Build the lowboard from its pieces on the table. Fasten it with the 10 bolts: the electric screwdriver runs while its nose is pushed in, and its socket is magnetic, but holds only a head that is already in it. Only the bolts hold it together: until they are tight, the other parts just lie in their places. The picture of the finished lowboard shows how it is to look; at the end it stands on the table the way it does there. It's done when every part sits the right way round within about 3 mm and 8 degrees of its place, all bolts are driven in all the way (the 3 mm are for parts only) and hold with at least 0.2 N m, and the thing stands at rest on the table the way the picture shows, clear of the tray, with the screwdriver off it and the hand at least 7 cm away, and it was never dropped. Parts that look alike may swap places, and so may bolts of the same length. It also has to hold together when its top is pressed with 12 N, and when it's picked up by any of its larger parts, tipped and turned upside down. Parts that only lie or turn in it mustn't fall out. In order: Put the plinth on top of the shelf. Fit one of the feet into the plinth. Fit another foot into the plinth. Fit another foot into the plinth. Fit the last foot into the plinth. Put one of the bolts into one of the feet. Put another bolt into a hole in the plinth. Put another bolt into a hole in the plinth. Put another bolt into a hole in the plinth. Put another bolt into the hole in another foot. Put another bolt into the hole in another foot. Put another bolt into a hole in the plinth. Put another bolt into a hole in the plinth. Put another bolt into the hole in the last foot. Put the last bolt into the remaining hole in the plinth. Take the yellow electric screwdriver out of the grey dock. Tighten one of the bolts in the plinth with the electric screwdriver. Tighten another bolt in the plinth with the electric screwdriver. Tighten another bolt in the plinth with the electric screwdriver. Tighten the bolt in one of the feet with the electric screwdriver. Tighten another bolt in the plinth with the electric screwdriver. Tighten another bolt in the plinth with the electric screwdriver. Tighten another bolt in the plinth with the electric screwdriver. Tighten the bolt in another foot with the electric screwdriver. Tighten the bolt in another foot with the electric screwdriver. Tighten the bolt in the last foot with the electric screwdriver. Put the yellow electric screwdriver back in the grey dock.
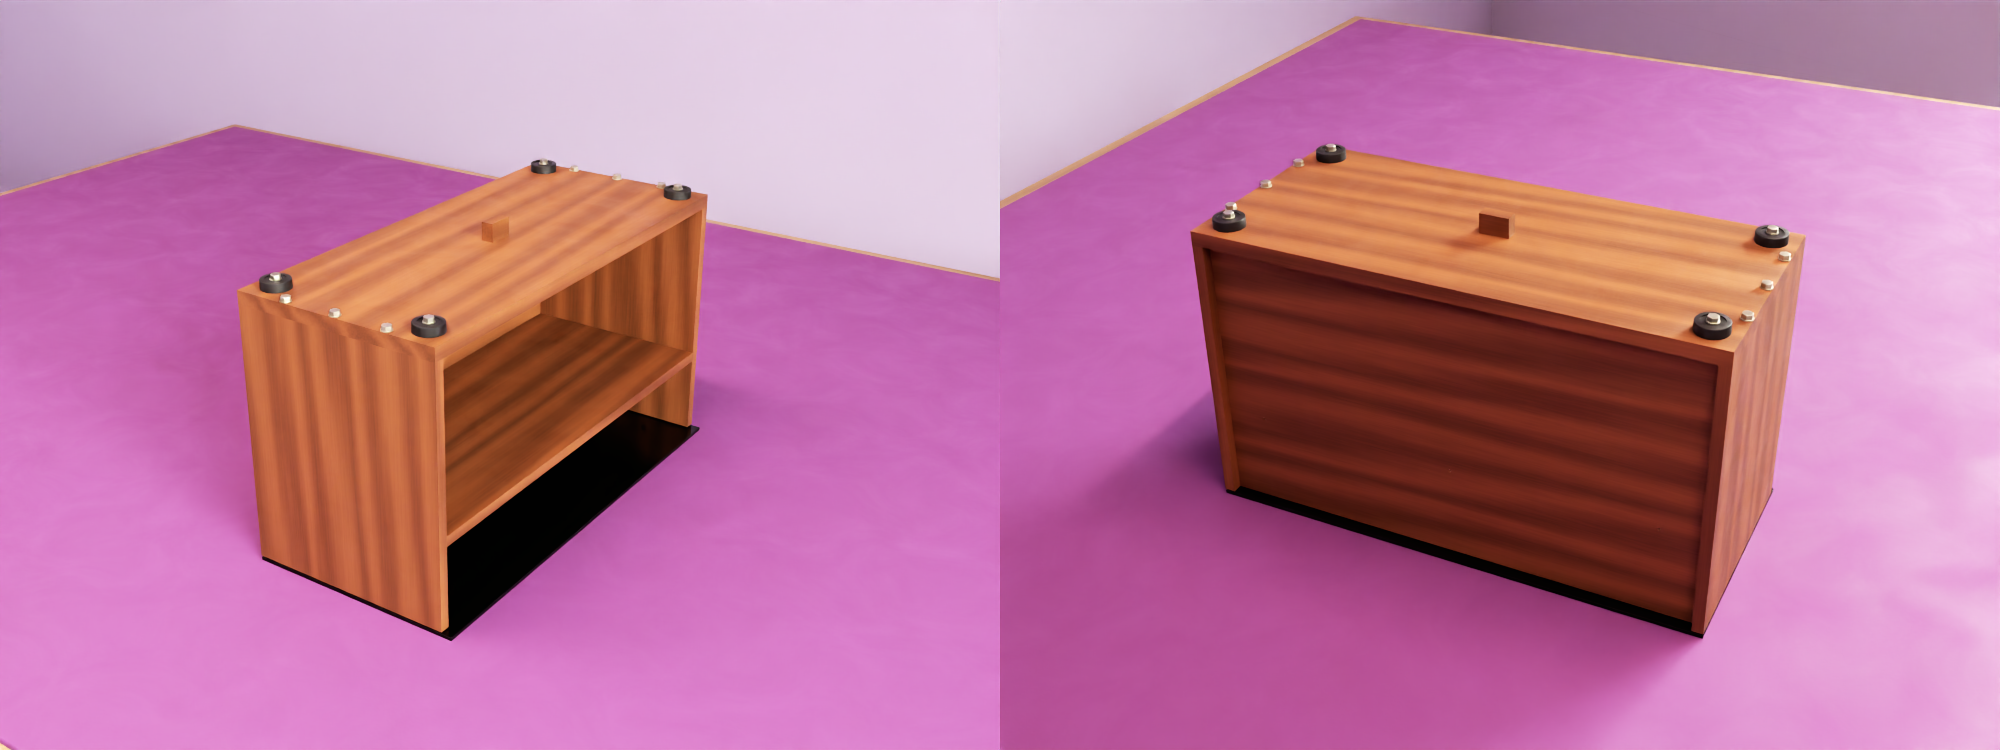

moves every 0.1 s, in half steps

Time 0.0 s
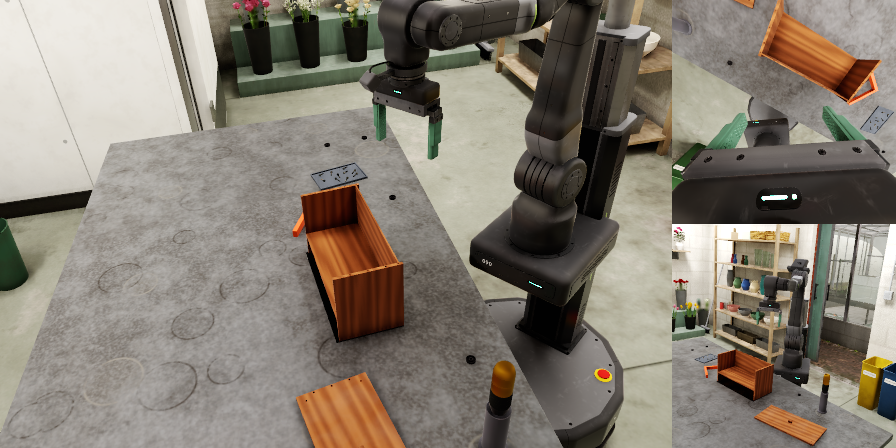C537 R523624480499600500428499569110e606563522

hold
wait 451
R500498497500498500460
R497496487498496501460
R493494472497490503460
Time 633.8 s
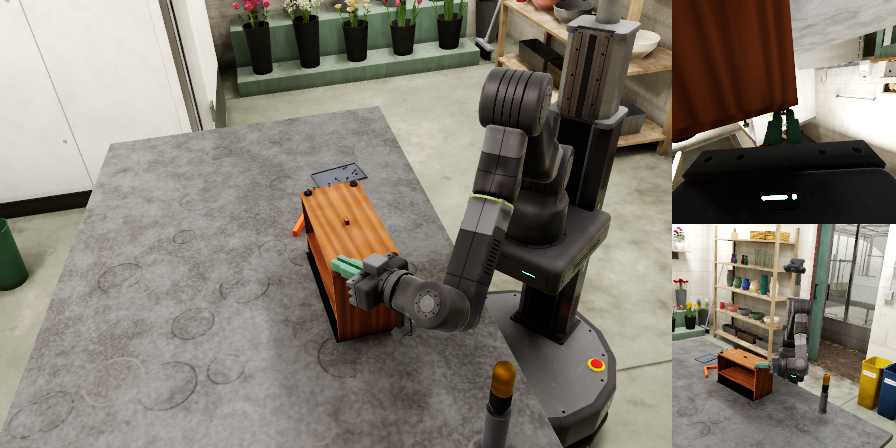C537 R488666450429513569430497429006e566597465

hold
hold
hold
hold
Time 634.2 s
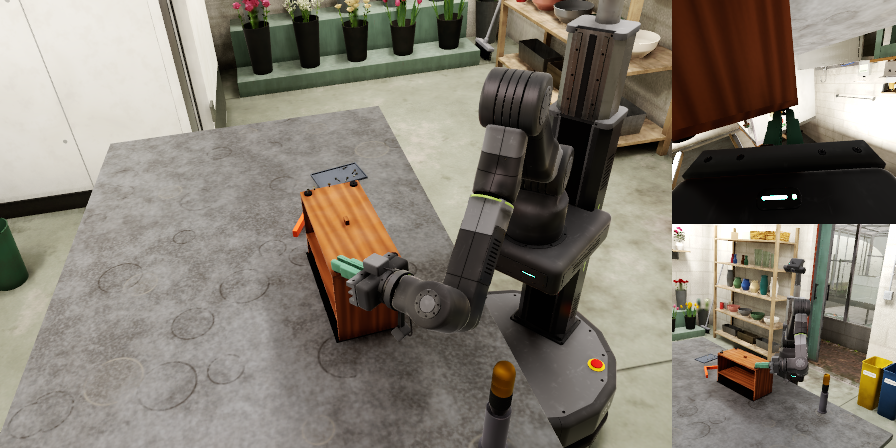C537 R488666450429513569430496429006e566597465

hold
hold
hold
hold
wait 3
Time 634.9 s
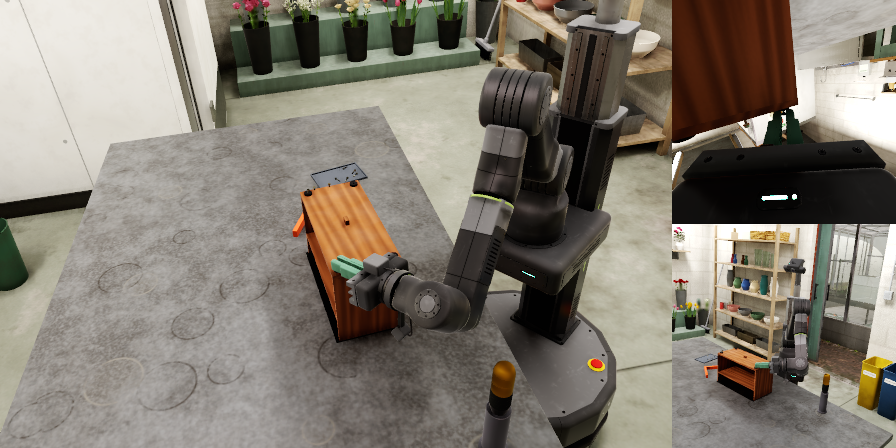C537 R488666450429513569430496429006e566597465

hold
hold
hold
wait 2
R500502503500500500514
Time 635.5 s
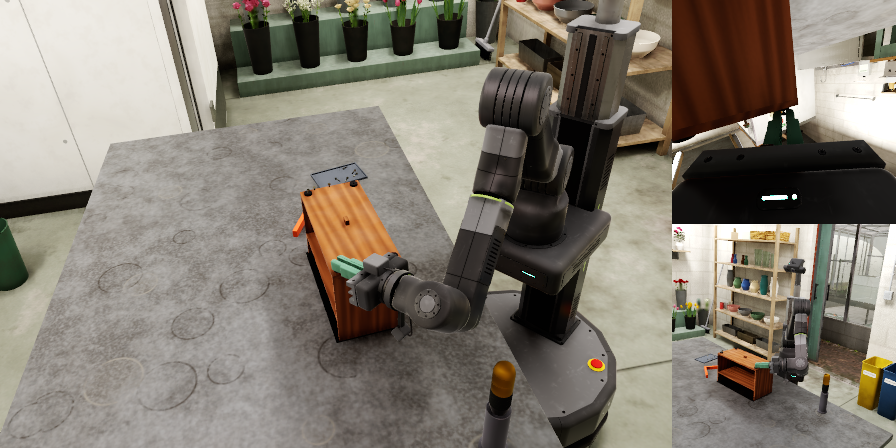C537 R488666450429513569430496429006e566597465

R500502503500500500504
hold
hold
hold
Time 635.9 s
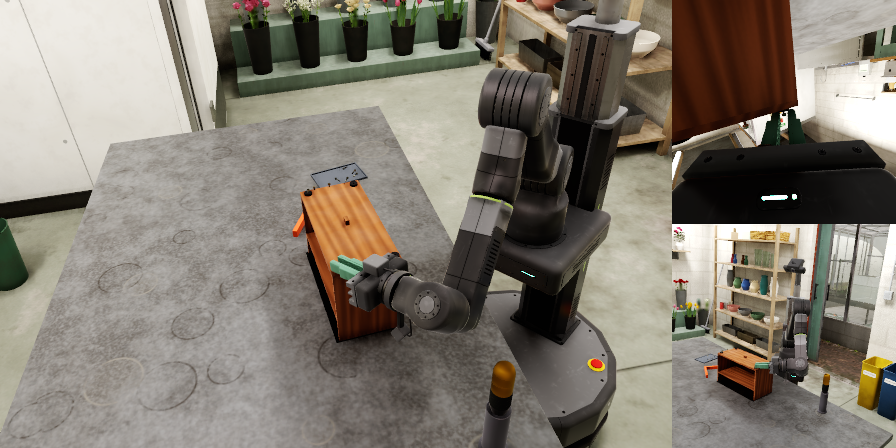C537 R487666450429513569430497429010e566597465

hold
hold
hold
hold
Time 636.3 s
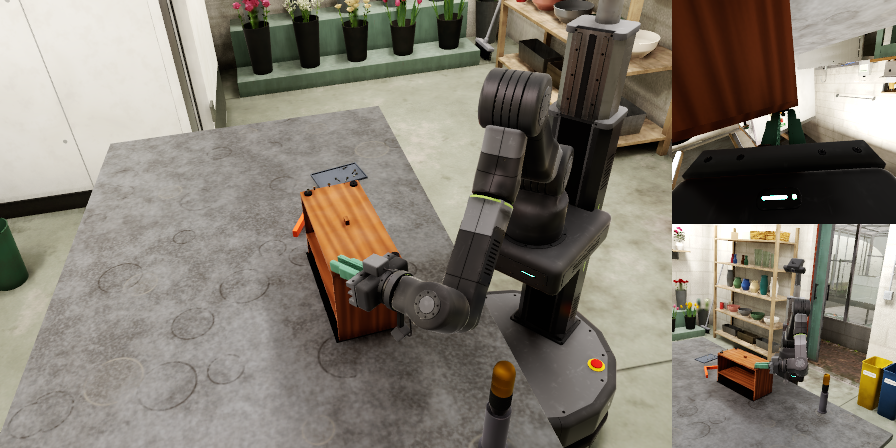C537 R487666451429513569430497429010e566597465

hold
hold
hold
hold
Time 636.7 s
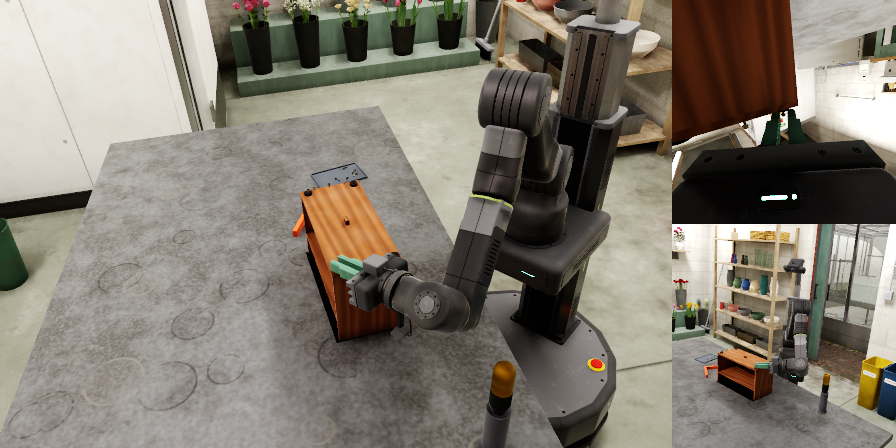C537 R487666451429513569430497429010e566597465

hold
hold
hold
hold
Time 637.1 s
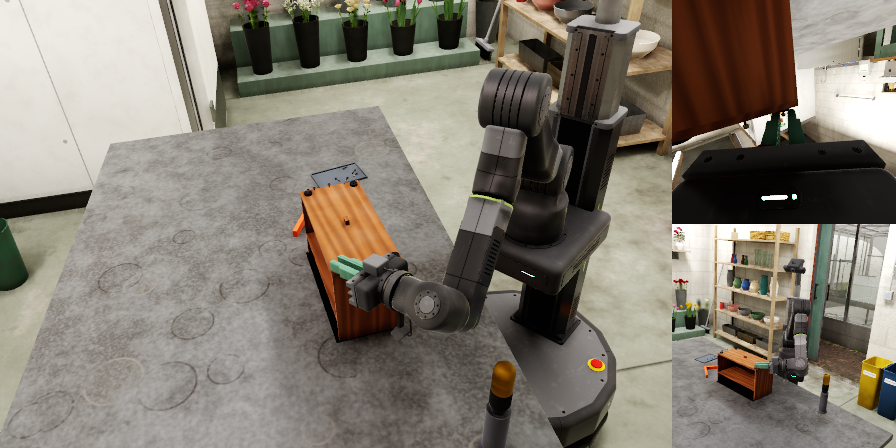C537 R487666451429513569430497429010e566597465

hold
hold
hold
hold
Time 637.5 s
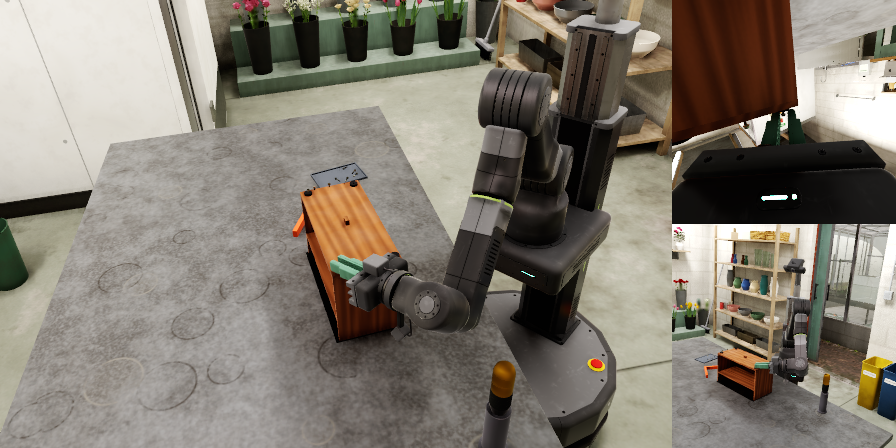C537 R487666451429513569430497429010e566597465

hold
hold
hold
hold
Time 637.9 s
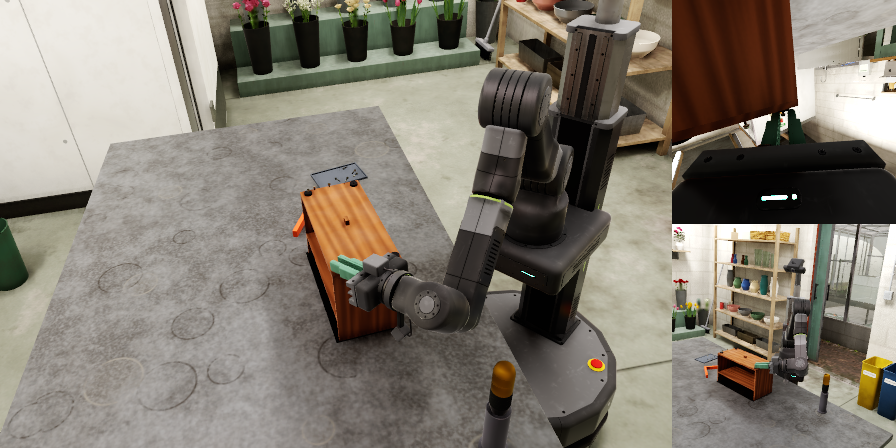C537 R487666451429513569430497429010e566597465

hold
hold
hold
hold
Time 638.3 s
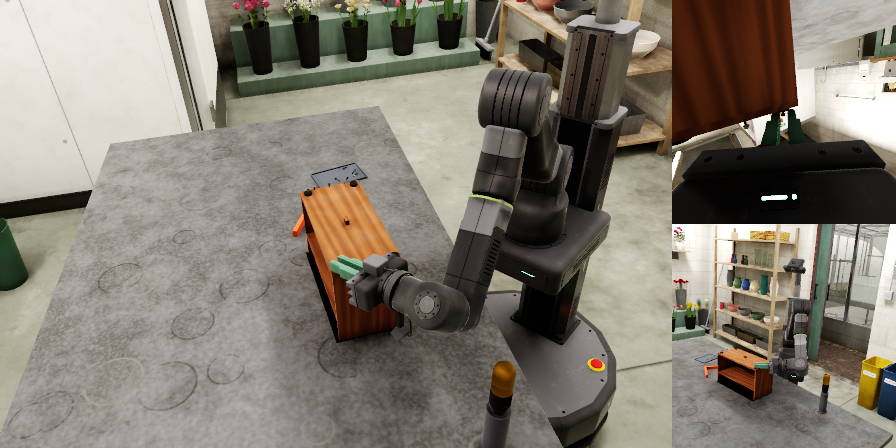C537 R487666451429513569430497429010e566597465

hold
hold
hold
hold
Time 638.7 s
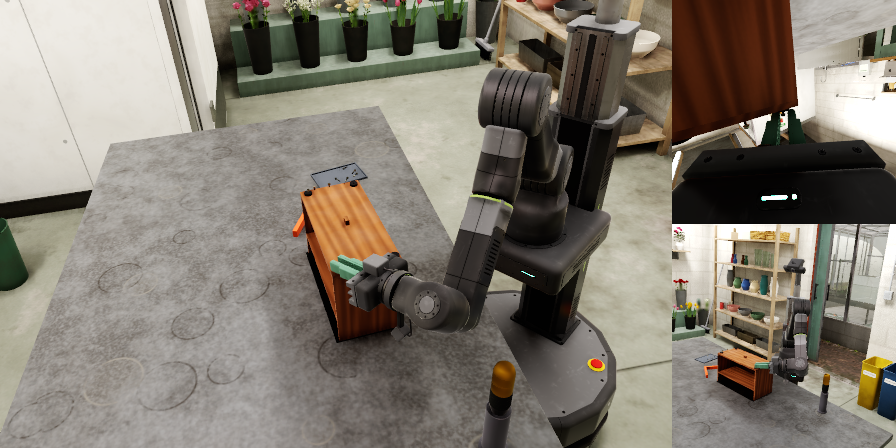C537 R487666451429513569430497429010e566597465

hold
hold
hold
hold
hold
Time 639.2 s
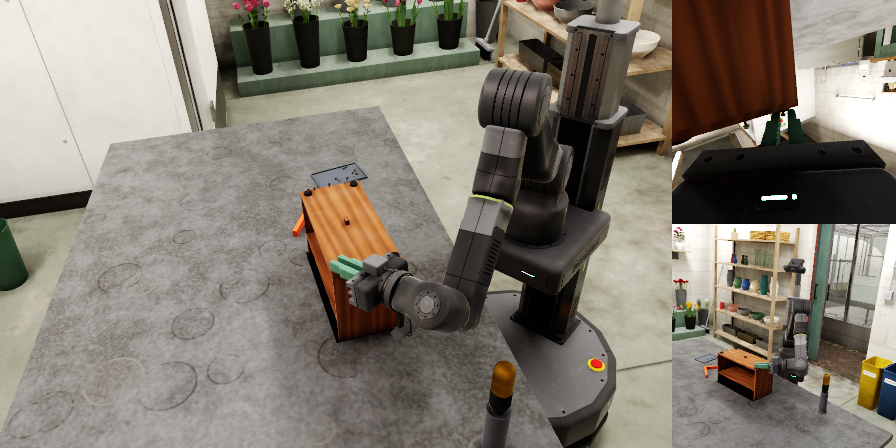C537 R487666451429513569430497429010e566597465

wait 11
R501496502
R504484499
R507474497
R511472494
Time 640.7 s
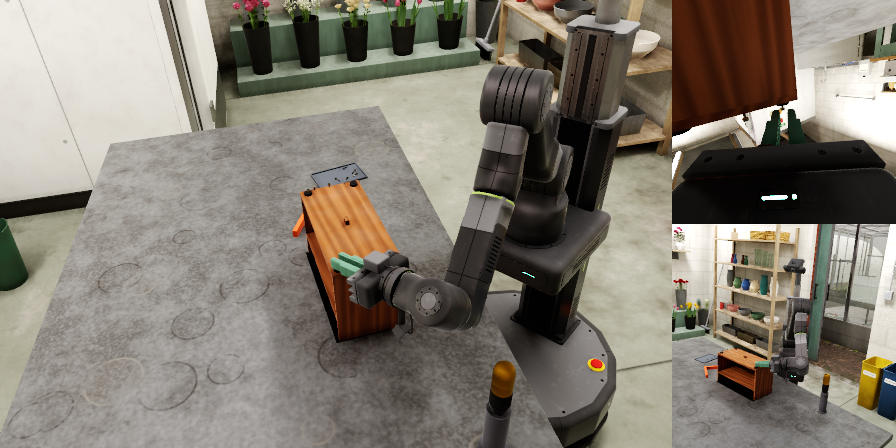C537 R488663450429513569430496429010e567596466

R507476499499500498500
R504484512499500496500
R502484532498504488500
R502478553498506481500
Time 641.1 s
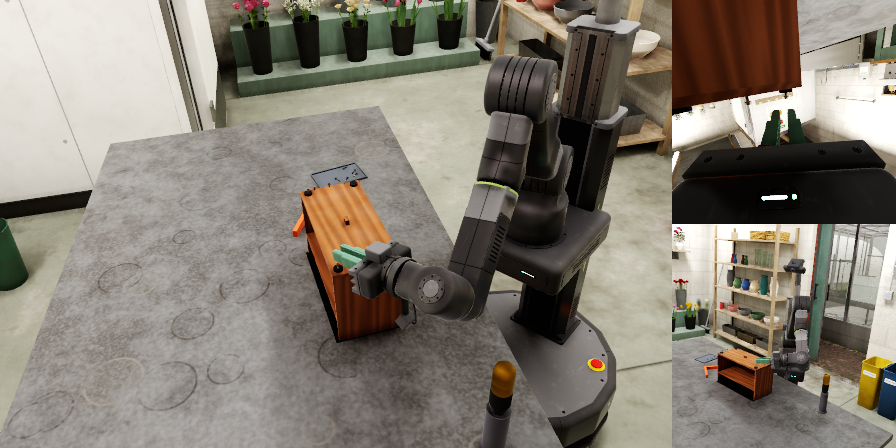C537 R489660452430516570429499429010e569592469

R501470574497508474500
R499470591495510468500
R498476599495512465500
R497482601494512464500
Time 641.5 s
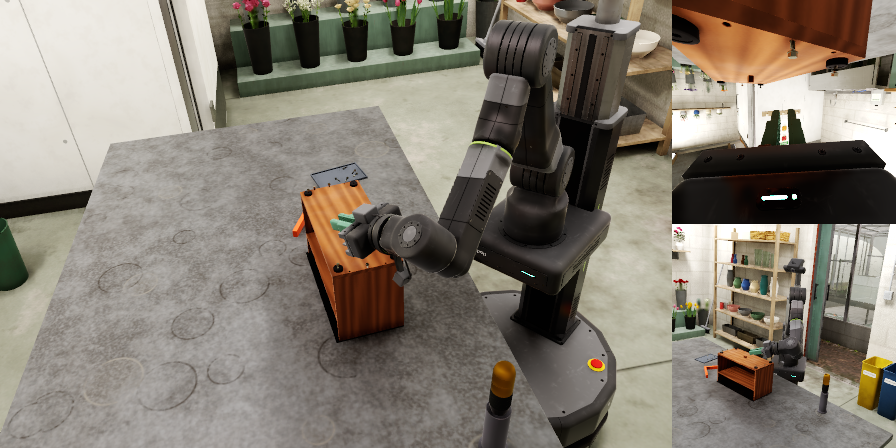C537 R489654470440532573426513434010e571582483

R498490602491512464500
R499498607488512466500
R500502608486510467500
R499502607488510469500
